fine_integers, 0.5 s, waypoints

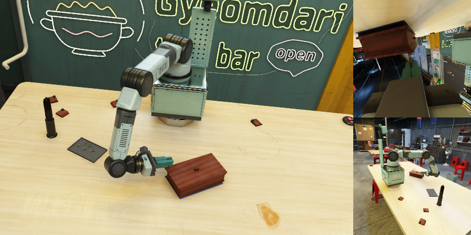R 444 -16 865, -40 90 -16, -91 -41 0, 6. Camera 1511 -35 1917, -79 2 -61, -4 99 9
44403,-1635,86476,-16577,10715,14049,620

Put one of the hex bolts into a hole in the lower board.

45539,-1235,86163,-16568,10721,14043,45
